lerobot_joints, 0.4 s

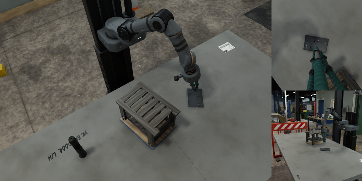R joints -4 -16 49 97 21 33 -121, 613 221 122, 7 27 -96, 96 26 14, 13. Torso joints 801. Base. Camera 1176 -459 1242, -54 26 -80, 53 84 -8
{"j1.pos": -3.5, "j2.pos": -15.6, "j3.pos": 49.2, "j4.pos": 97.0, "j5.pos": 21.3, "j6.pos": 32.5, "j7.pos": -121.1, "grip.pos": 10, "t1.pos": 800.8, "forward.pos": 0.0, "left.pos": 0.0, "turn_left.pos": 0.0}

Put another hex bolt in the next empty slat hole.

{"j1.pos": -16.2, "j2.pos": -13.2, "j3.pos": 65.5, "j4.pos": 72.1, "j5.pos": -9.6, "j6.pos": 47.1, "j7.pos": -117.8, "grip.pos": 10, "t1.pos": 800.8, "forward.pos": 0.0, "left.pos": 0.0, "turn_left.pos": 0.0}
